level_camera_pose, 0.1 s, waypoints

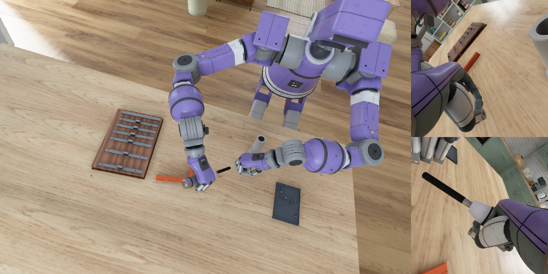R 83 839 387, -19 95 -23, 67 -4 -74, 0, tips 36 63 103, 20 36 70, 5 35 69, -9 32 64. L 255 861 467, -11 98 -16, 95 6 -31, 0, tips 18 -39 106, 19 -52 108, 7 -45 62, -10 -43 56. Base. Camera 902, 11 81 58, 99 -13 0
R521710347481595477567496426000t500500500i500500500m500500500r500500500 L564715367489598484595506469000t500500500i500500500m500500500r500500500 B500500500

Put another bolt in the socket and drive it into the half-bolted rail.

R539717344481595476567494426000t498501500i501510488m500508490r499510489 L572717369471594480568505427000t501497498i501503498r500501500
